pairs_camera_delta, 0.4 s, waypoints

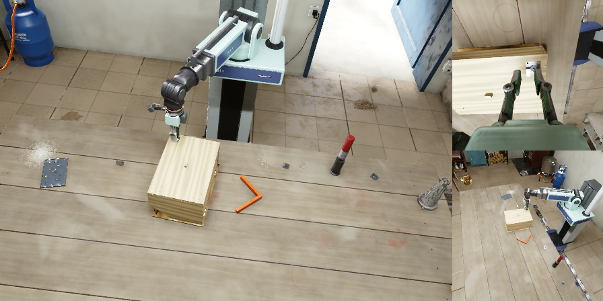R -205 -62 1555, -7 66 74, 21 -72 66, 25. Base. Camera 1339, 8 -65 -75

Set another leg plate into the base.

position x=-74 y=-4 z=-11 rotation rx=-17.8 ry=+20.8 rz=+9.2 grip=+8
